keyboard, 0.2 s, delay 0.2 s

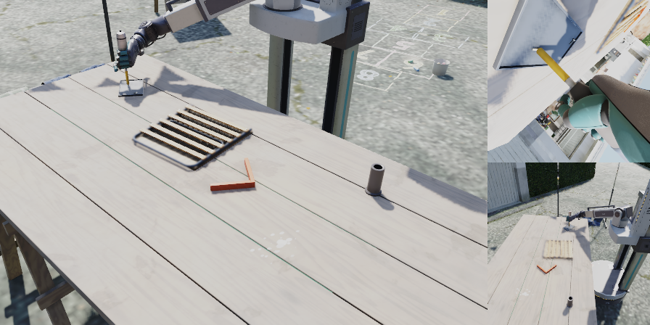R -522 747 1790, -90 14 -41, 43 31 -85, 0, tips 37 65 102, 19 31 73, 6 28 74, -8 26 69, -21 27 69. Base. Camera 853, 1 56 83, 100 -1 0

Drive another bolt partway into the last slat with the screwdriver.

> d1 s2 q8
